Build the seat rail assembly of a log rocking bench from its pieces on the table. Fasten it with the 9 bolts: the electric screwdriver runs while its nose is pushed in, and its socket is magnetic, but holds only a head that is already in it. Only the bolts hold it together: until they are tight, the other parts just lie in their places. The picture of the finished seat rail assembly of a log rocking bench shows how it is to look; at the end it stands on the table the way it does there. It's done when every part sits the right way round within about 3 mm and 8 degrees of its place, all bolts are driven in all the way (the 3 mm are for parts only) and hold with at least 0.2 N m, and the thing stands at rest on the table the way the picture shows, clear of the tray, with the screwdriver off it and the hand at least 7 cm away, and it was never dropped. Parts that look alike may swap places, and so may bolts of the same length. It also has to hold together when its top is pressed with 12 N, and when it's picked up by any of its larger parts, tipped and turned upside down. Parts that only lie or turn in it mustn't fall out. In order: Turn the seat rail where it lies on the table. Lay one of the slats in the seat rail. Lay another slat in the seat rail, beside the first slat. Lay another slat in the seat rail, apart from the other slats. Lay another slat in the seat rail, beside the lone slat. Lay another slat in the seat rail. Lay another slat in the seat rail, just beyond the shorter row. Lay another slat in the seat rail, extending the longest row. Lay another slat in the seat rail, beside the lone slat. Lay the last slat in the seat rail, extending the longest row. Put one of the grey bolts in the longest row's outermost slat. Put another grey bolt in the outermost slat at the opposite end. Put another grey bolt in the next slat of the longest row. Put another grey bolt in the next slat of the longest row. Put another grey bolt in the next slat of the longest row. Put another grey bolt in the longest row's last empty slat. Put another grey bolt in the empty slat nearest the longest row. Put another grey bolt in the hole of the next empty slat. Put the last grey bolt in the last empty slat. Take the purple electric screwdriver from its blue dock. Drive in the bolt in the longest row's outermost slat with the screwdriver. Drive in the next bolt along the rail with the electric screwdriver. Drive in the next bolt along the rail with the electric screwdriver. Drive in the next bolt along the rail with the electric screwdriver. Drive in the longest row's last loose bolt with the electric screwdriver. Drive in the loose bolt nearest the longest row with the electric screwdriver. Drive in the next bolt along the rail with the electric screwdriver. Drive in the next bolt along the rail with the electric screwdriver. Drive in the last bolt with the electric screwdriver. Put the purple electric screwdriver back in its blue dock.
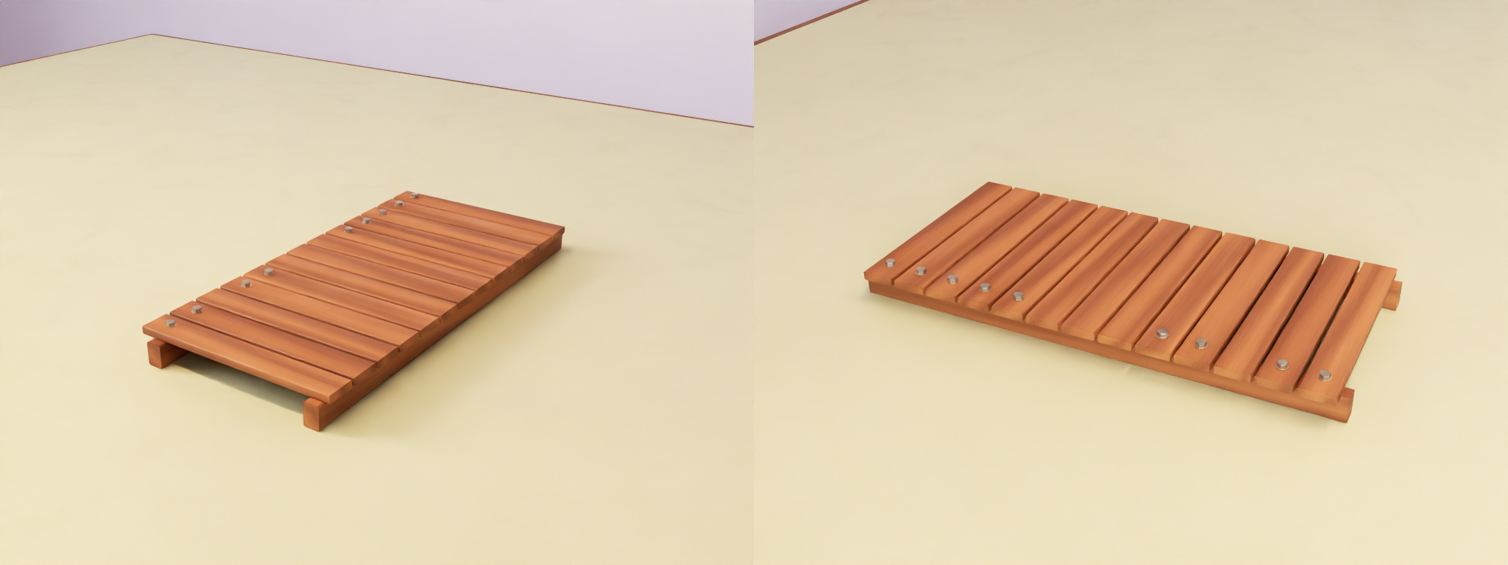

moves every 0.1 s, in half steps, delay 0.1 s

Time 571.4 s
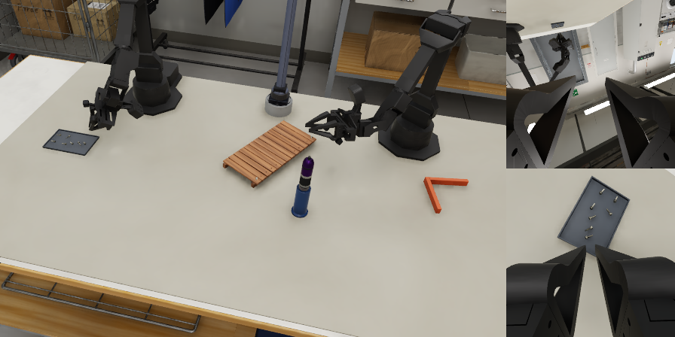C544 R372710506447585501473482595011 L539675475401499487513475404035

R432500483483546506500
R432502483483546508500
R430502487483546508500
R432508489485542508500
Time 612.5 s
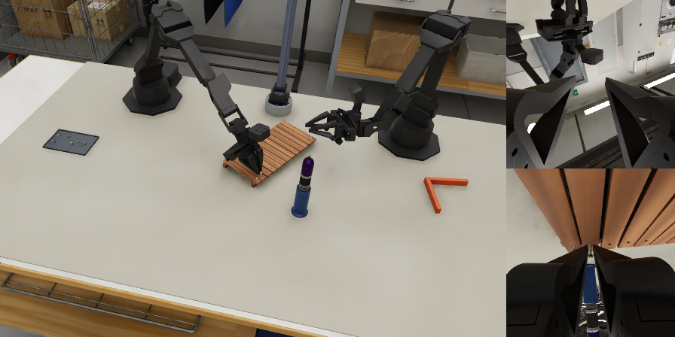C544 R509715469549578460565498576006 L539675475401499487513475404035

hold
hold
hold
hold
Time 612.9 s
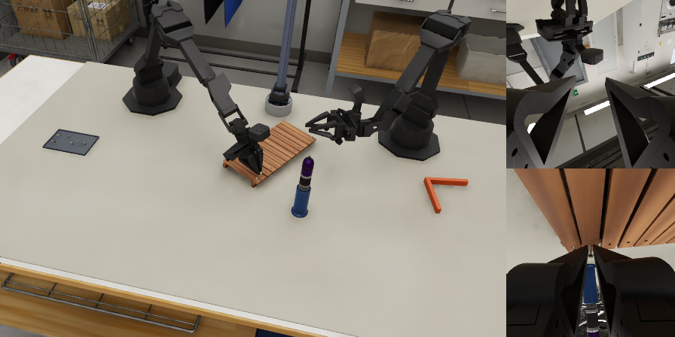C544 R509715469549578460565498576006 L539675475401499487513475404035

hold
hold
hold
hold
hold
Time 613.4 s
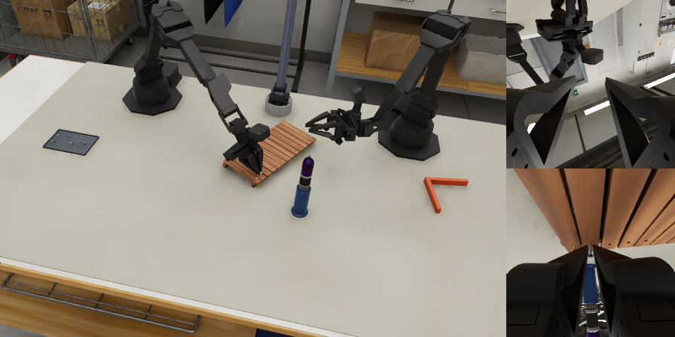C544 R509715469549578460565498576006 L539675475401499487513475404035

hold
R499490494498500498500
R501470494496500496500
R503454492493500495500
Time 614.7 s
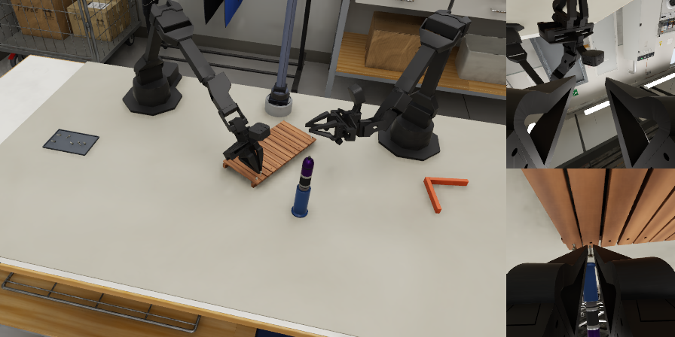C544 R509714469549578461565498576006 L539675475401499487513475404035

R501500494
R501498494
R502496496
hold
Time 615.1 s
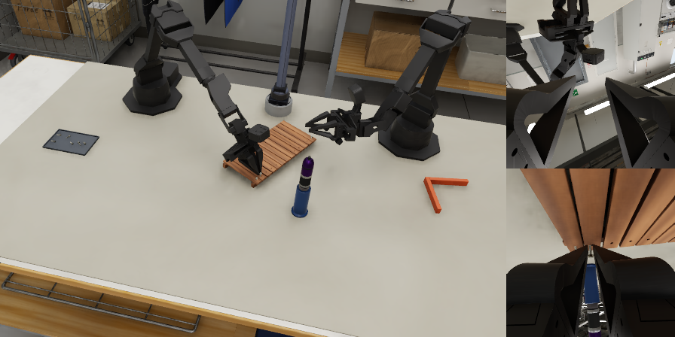C544 R509715468548578460565498576006 L539675475401499487513475404035

hold
hold
hold
hold
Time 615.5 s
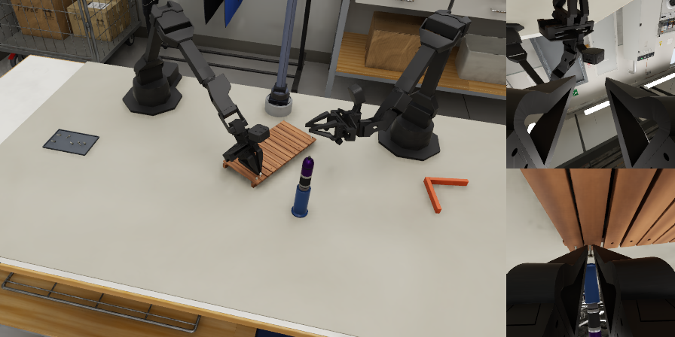C544 R509715468548578460565498576006 L539675475401499487513475404035

hold
hold
hold
hold
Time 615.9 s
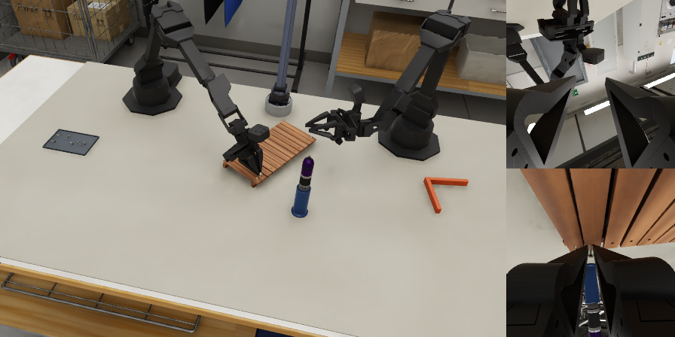C544 R509715468548578460565498576006 L539675475401499487513475404035

hold
hold
hold
hold
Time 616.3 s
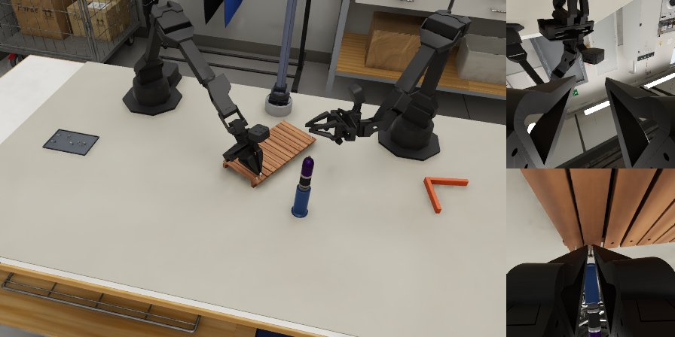C544 R509715468548578460565498576006 L539675475401499487513475404035

hold
hold
hold
hold
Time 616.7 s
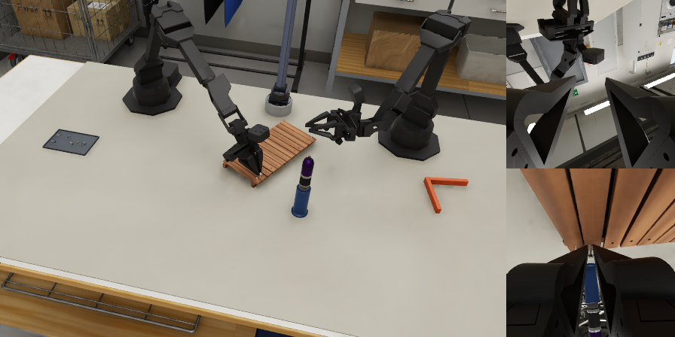C544 R509715468549578460565498576006 L539675475401499487513475404035

hold
hold
hold
hold
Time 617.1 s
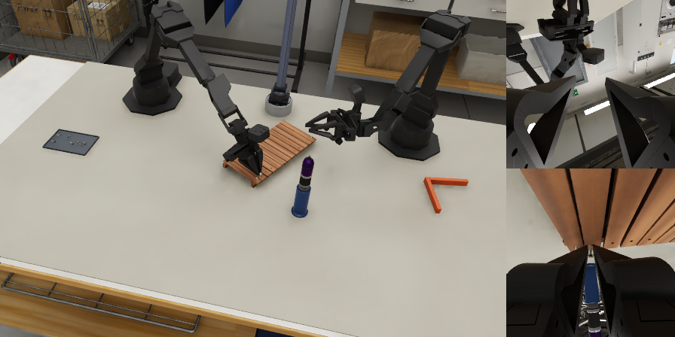C544 R509715468549578460565498576006 L539675475401499487513475404035

hold
hold
hold
hold
hold
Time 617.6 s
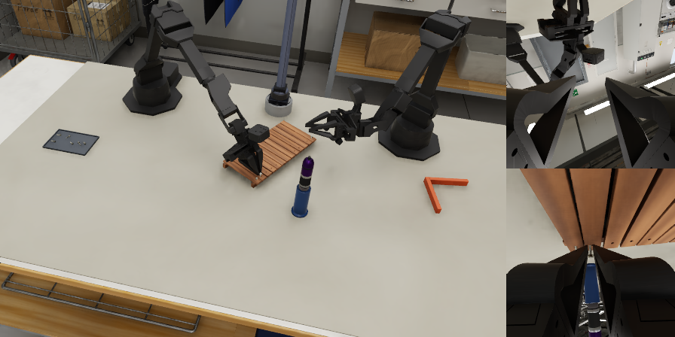C544 R509715468549578460565498576006 L539675475401499487513475404035

hold
hold
hold
hold
hold
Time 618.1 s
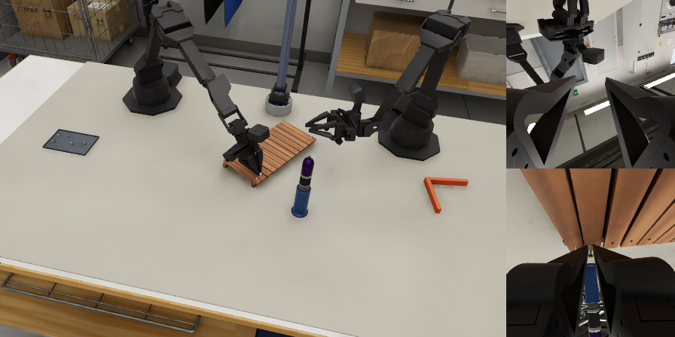C544 R509715468549578460565498576006 L539675475401499487513475404035

hold
hold
hold
hold
hold
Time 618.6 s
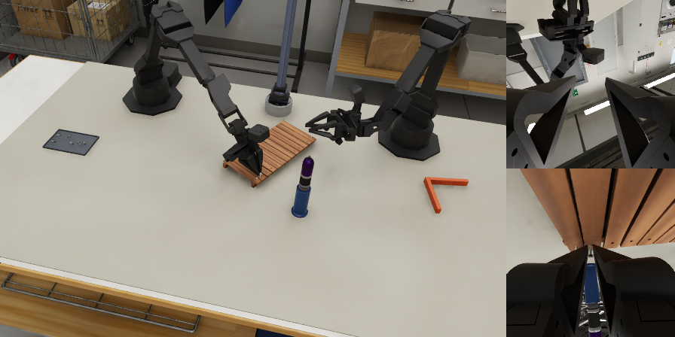C544 R509715468549578460565498576006 L539675475401499487513475404035

hold
hold
hold
hold
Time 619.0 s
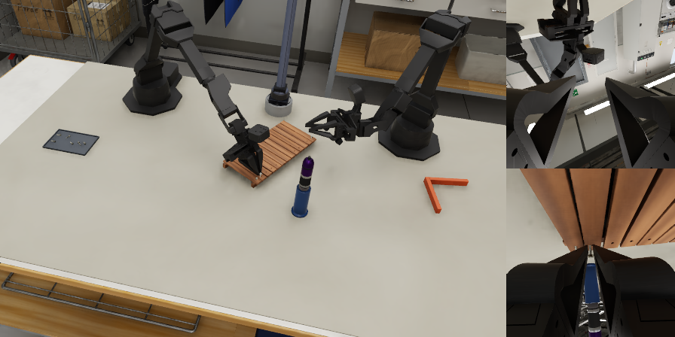C544 R509715468549578460565498576006 L539675475401499487513475404035

hold
hold
hold
hold
hold
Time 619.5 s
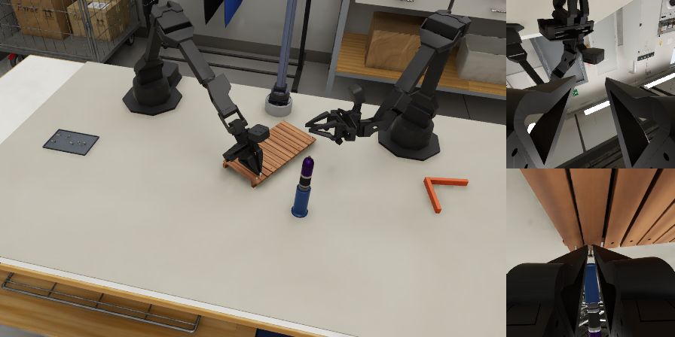C544 R509715468549578460565498576006 L539675475401499487513475404035

R502494500
hold
hold
hold
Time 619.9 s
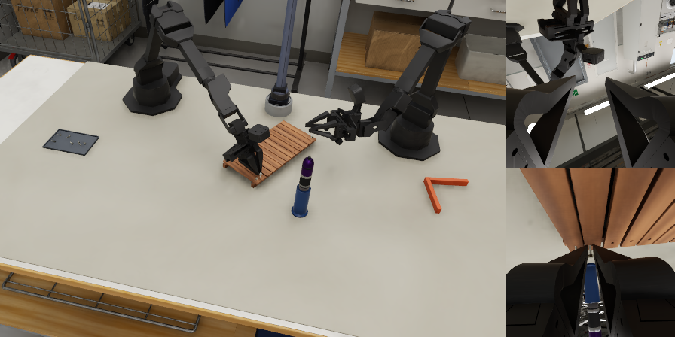C544 R509715468549578460565498576006 L539675475401499487513475404035

hold
R504482496498500498500
R505460491495500494500
R507450489493500495500
R509444489
R511442491
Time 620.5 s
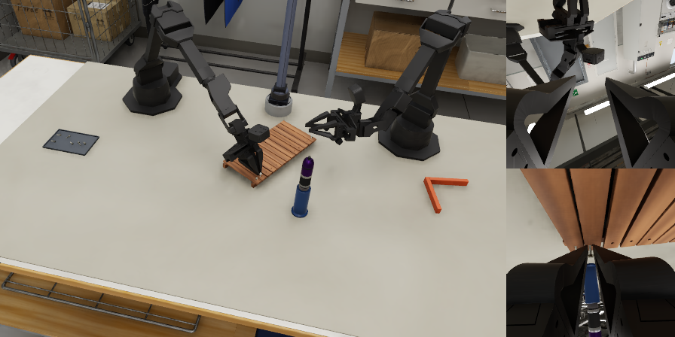C544 R509715468548578460565498576006 L539675475401499487513475404035

R513442493
R514444497
R514448499493498493500
R512464501
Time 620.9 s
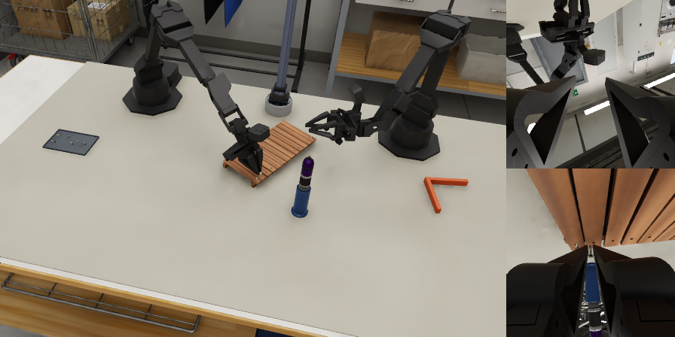C544 R509714468548578460566498575006 L539675475401499487513475404035

R506486499498498496500
R504496500
R502502500498500498500
R502504498
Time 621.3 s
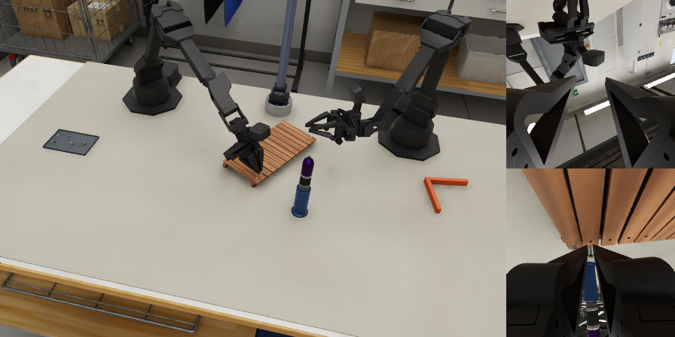C544 R509714469549578461565498576006 L539675475401499487513475404035

R502502498
hold
hold
hold
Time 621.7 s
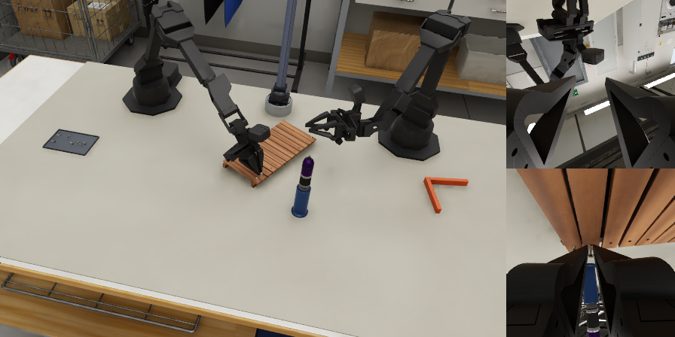C544 R509715468549578460565498576006 L539675475401499487513475404035

hold
hold
hold
hold
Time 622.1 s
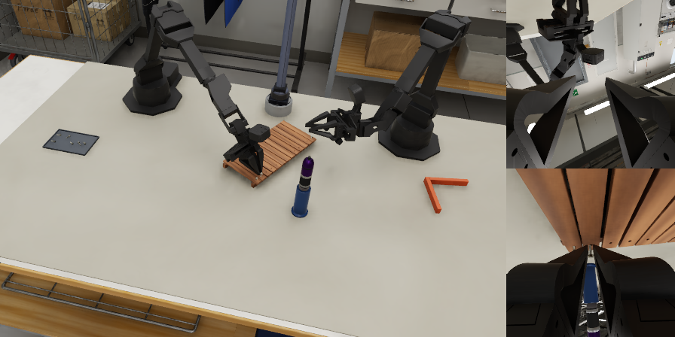C544 R509715468549578460565498576006 L539675475401499487513475404035

hold
hold
hold
hold
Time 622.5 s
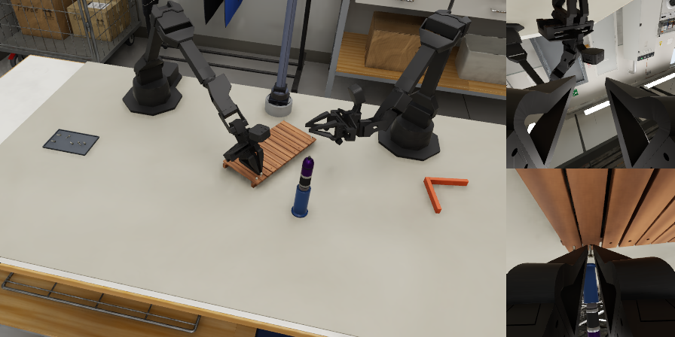C544 R509715468549578460565498576006 L539675475401499487513475404035

hold
hold
hold
hold
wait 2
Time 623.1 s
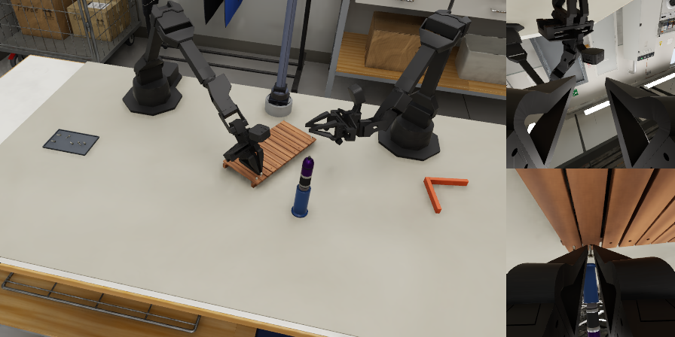C544 R509715468549578460565498576006 L539675475401499487513475404035

hold
hold
hold
hold
hold
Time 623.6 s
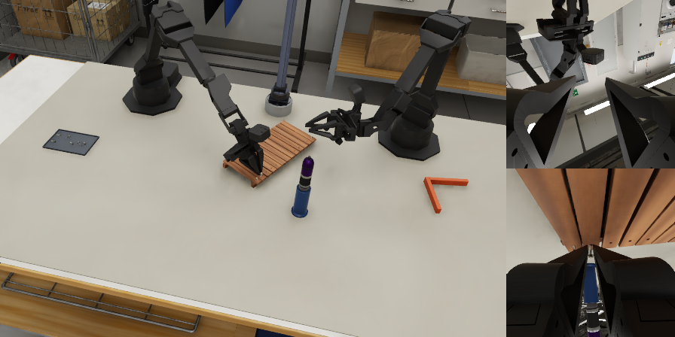C544 R509715468549578460565498576006 L539675475401499487513475404035

hold
hold
hold
hold
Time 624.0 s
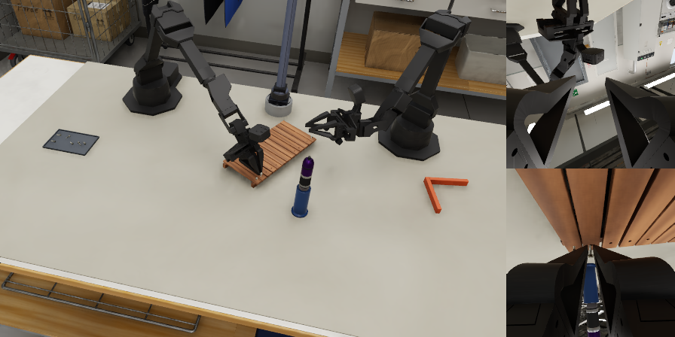C544 R509715468549578460565498576006 L539675475401499487513475404035

hold
hold
hold
hold
hold
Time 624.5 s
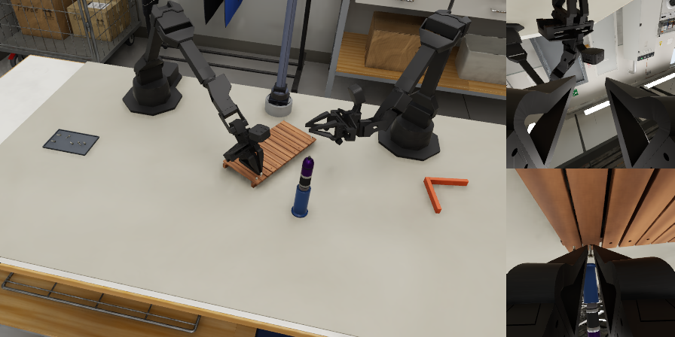C544 R509715468549578460565498576006 L539675475401499487513475404035

hold
hold
hold
hold
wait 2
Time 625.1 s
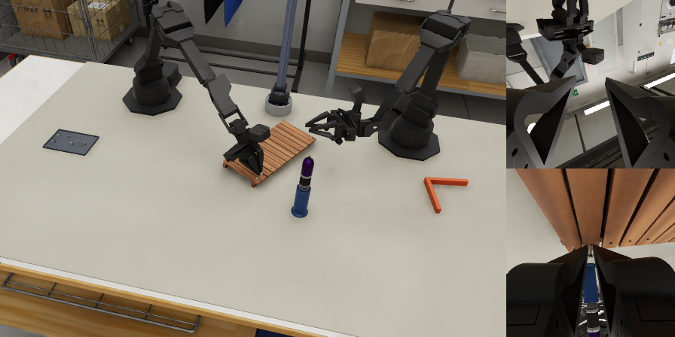C544 R509715468549578460565498576006 L539675475401499487513475404035

hold
hold
hold
hold
hold
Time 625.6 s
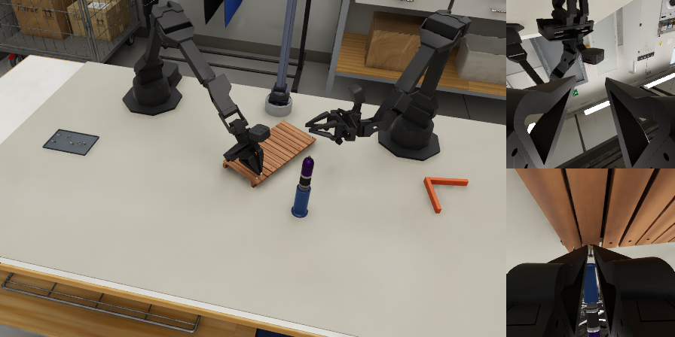C544 R509715468549578460565498576006 L539675475401499487513475404035

hold
hold
hold
hold
hold
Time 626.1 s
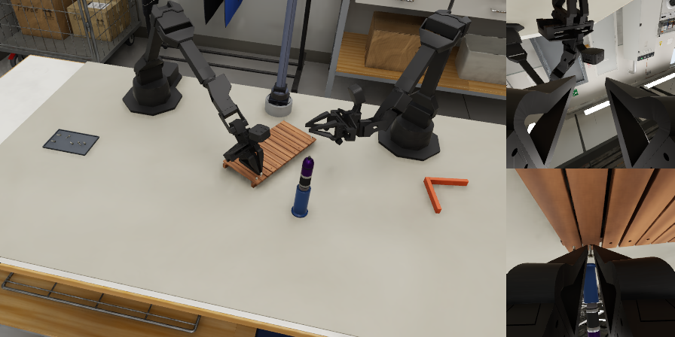C544 R509715468549578460565498576006 L539675475401499487513475404035

hold
hold
hold
R502484498498500498500
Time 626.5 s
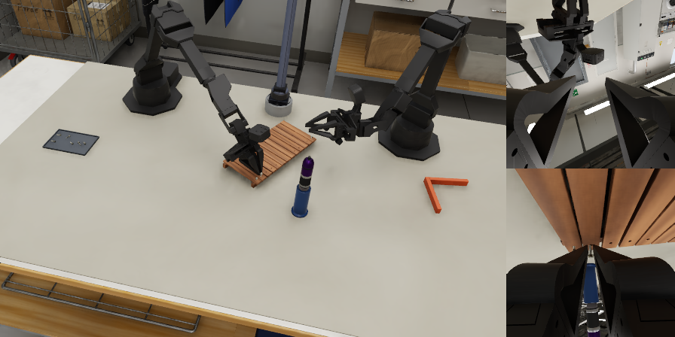C544 R509715468549578460565498576006 L539675475401499487513475404035

R506464495496500496500
R507452493493500495500
R507448491
R509444491
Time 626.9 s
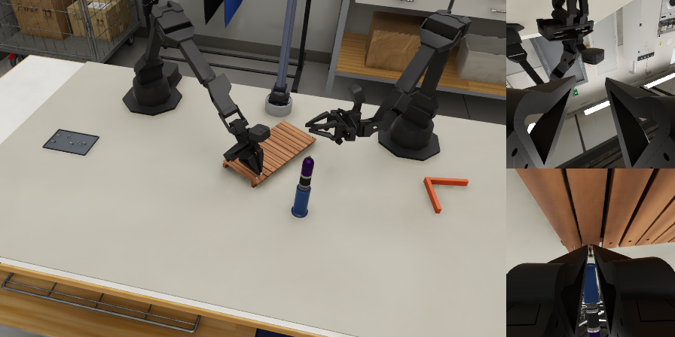C544 R509715468548578460565498576006 L539675475401499487513475404035

R509442491
R507444493493500493500
R506452497
R504466500495500494500
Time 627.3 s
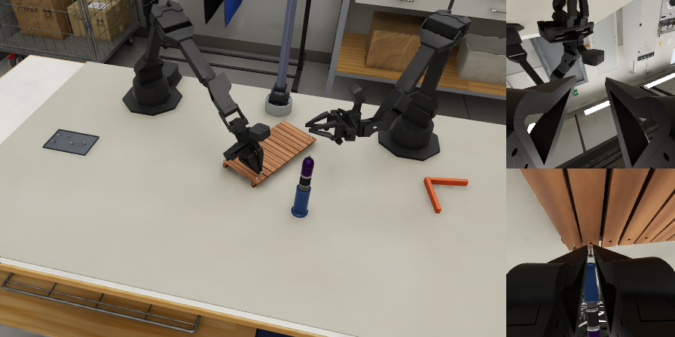C544 R509714469549578460565498576006 L539675475401499487513475404035

R500486500498500498500
R502494500
R502498498
R504500498
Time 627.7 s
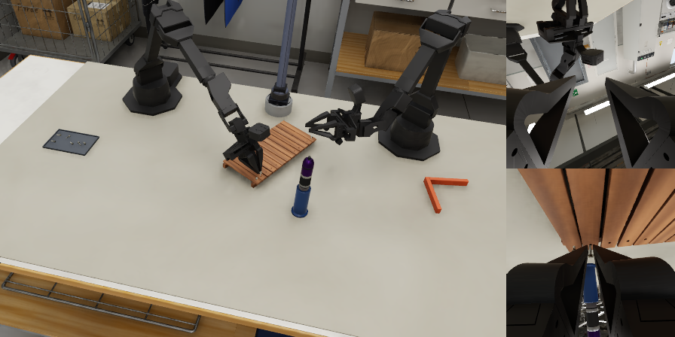C544 R509715469548578461565498576006 L539675475401499487513475404035

R504500498
hold
hold
hold
hold
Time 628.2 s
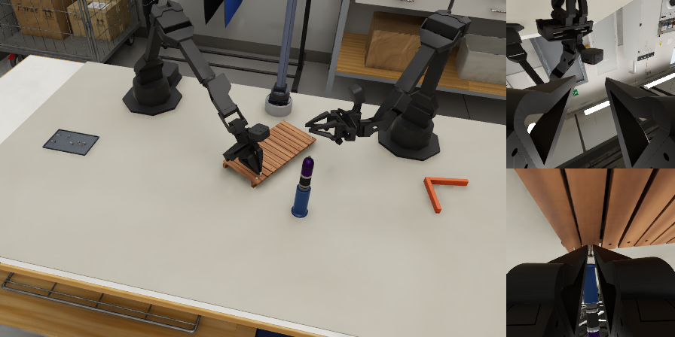C544 R509715469549578460565498576006 L539675475401499487513475404035

hold
hold
hold
hold
hold
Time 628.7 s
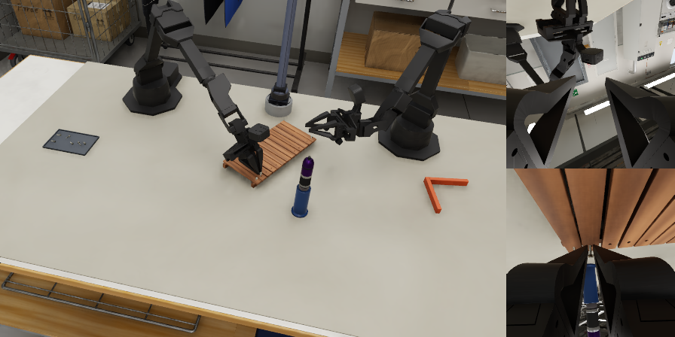C544 R509715469549578460565498576006 L539675475401499487513475404035

hold
hold
hold
hold
hold
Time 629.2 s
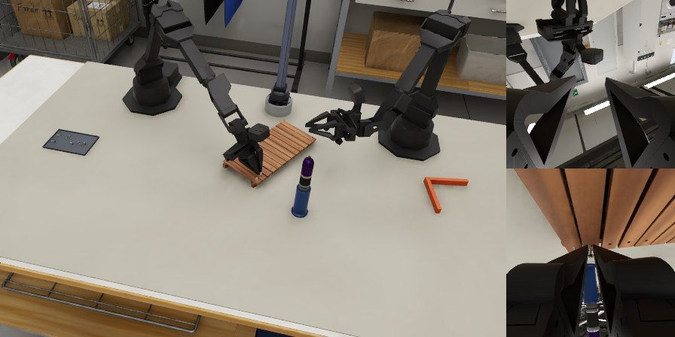C544 R509715469549578460565498576006 L539675475401499487513475404035

hold
hold
hold
hold
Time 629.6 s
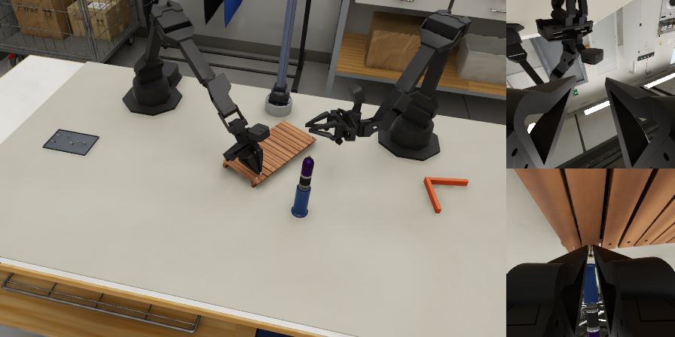C544 R509715469549578460565498576006 L539675475401499487513475404035

hold
hold
hold
hold
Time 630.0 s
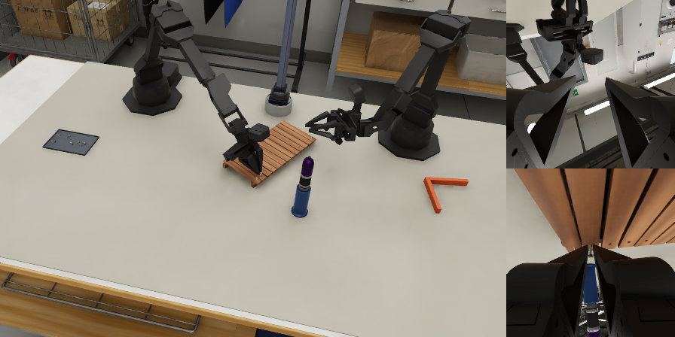C544 R509715469549578460565498576006 L539675475401499487513475404035

hold
hold
hold
hold
hold
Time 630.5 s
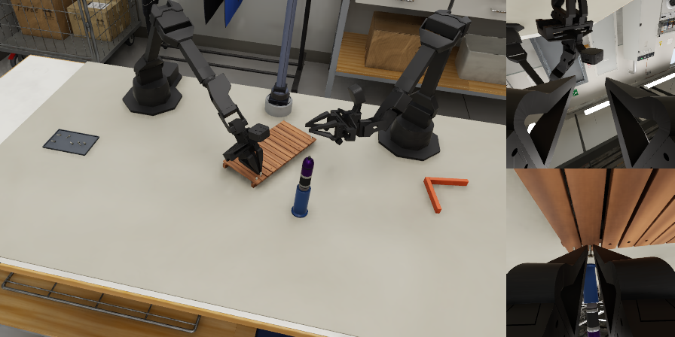C544 R509715469549578460565498576006 L539675475401499487513475404035

hold
hold
hold
hold
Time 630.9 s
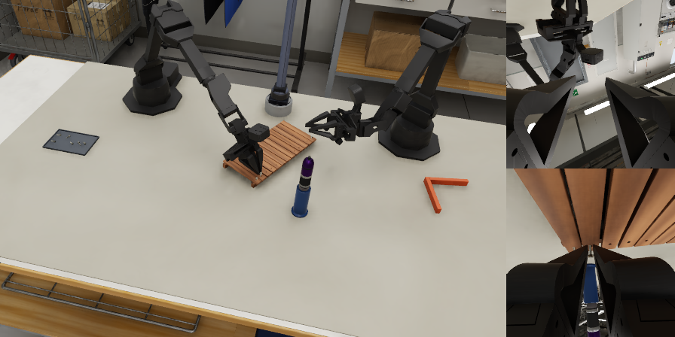C544 R509715469549578460565498576006 L539675475401499487513475404035

hold
hold
hold
hold
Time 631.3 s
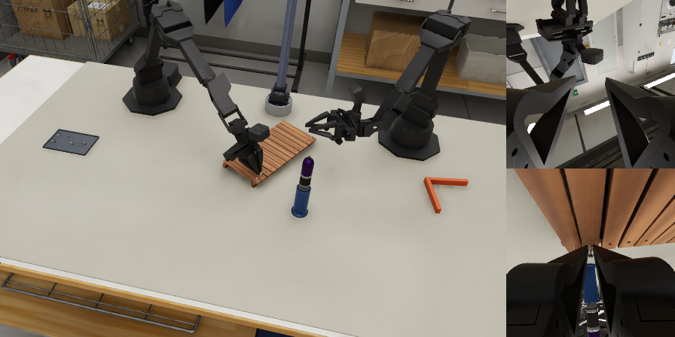C544 R509715469549578460565498576006 L539675475401499487513475404035

hold
hold
hold
hold
hold
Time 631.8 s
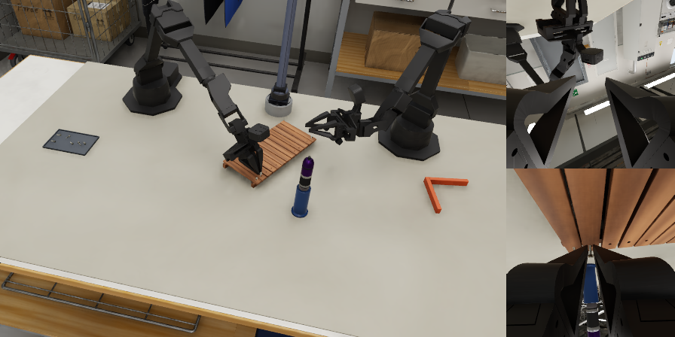C544 R509715469549578460565498576006 L539675475401499487513475404035

hold
hold
hold
hold
hold
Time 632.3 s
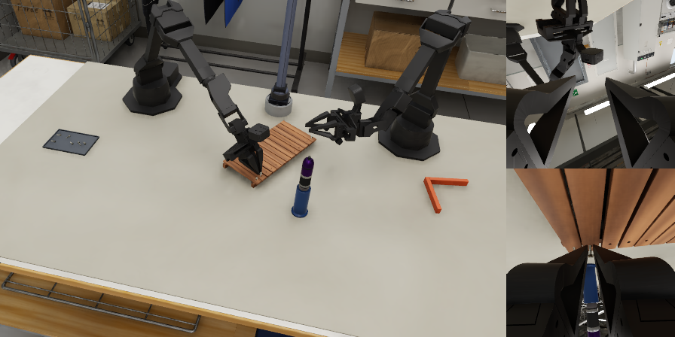C544 R509715469549578460565498576006 L539675475401499487513475404035

hold
hold
hold
hold
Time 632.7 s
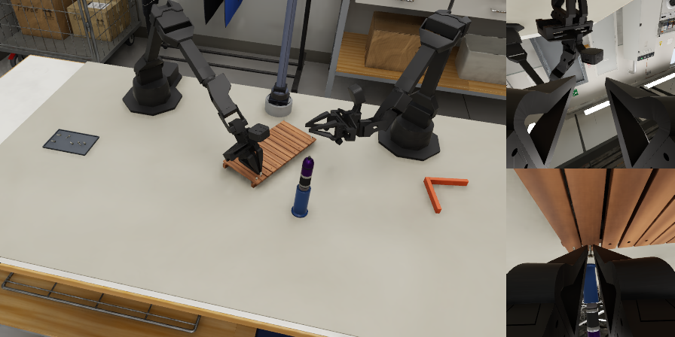C544 R509715469549578460565498576006 L539675475401499487513475404035

R504486498498500498500
R506468495496500496500
R505456493493500495500
R507450491
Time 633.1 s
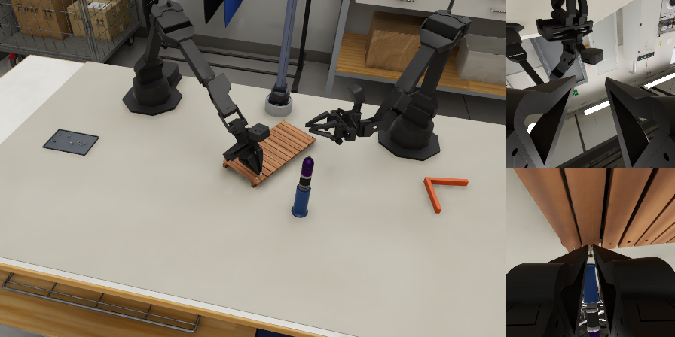C544 R509715469549578460565498576006 L539675475401499487513475404035

R507446491
R509444489493500493500
R511448489493500493500
R511460489495500494500
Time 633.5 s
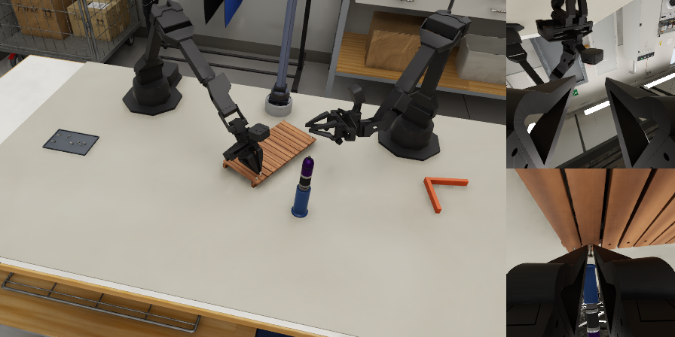C544 R509715469548578461565498576006 L539675475401499487513475404035

R509472491
R507486493498500496500
R506494495
R504500496498500498500
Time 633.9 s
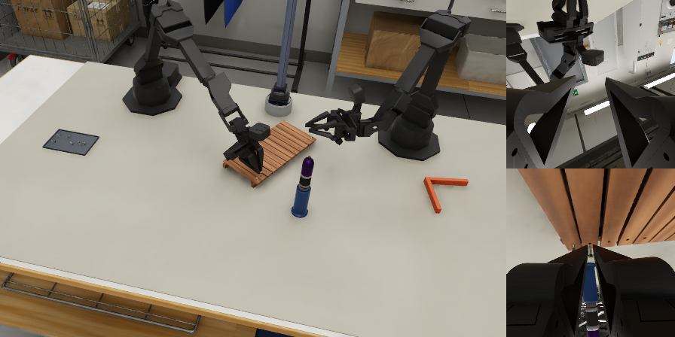C544 R509715469549578461565498576006 L539675475401499487513475404035

R502502496
R502500496
hold
R502494496
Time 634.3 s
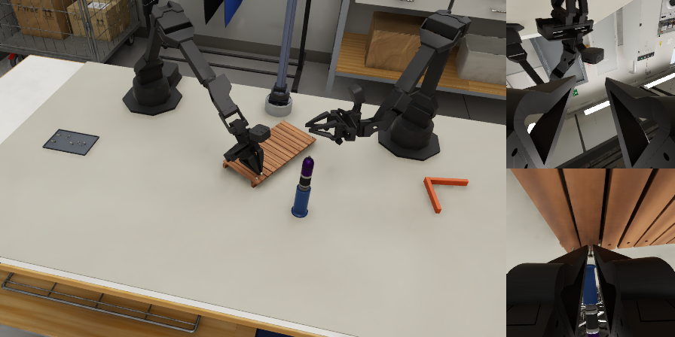C544 R509716469549578461565498576006 L539675475401499487513475404035

hold
hold
hold
hold
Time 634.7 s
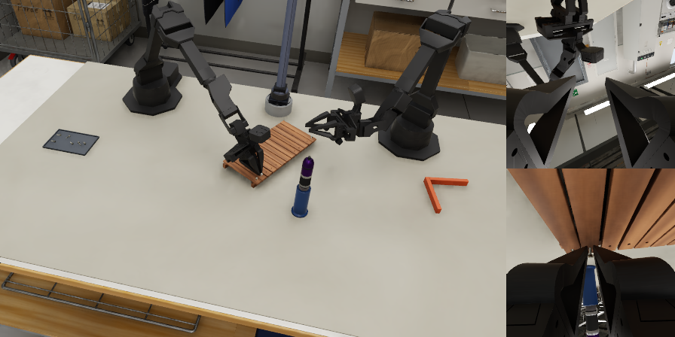C544 R509716469549578461565498576006 L539675475401499487513475404035

hold
hold
hold
hold
